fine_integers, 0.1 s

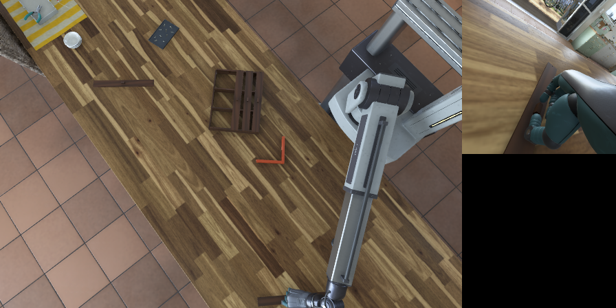R 746 428 4, 0 0 -100, 83 -56 0, 10, tips 18 27 104, 18 68 105, 7 36 87, -9 31 78, -19 32 70. Base. Camera 726 7 1434, -12 -17 -98, -78 62 -2
74643,42766,401,27723,14732,9,965,1774,2719,10382,1750,6781,10502,655,3587,8662,-914,3107,7818,-1855,3184,7037,0,0,0

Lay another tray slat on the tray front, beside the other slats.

74598,42701,279,27718,14736,10,1019,1717,2651,10375,1698,6799,10503,647,3623,8658,-924,3093,7752,-1775,3265,7024,1,1,0
